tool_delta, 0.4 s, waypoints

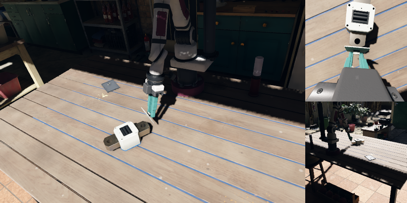R -85 558 688, -24 96 -12, -48 -1 88, 17. Camera 650, -8 59 80, 99 14 0

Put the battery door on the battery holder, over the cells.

R513499473506490477483
